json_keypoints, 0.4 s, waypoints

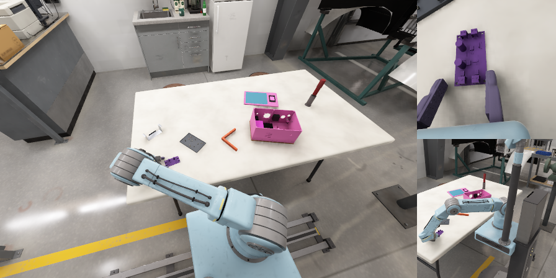R 495 293 775, 19 -80 -57, -97 -25 2, 59. Base. Camera 13 165 1564, 61 -16 -78, -25 -97 0
{"arm": {"points": [472.5, 388.8, 844.1, 533.4, 302.9, 774.3, 456.9, 283.4, 776.2]}, "base": [0.0, 0.0, 0.000]}

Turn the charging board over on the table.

{"arm": {"points": [472.6, 388.9, 846.0, 532.9, 302.9, 776.1, 457.2, 283.5, 778.4]}, "base": [0.0, 0.1, 0.000]}
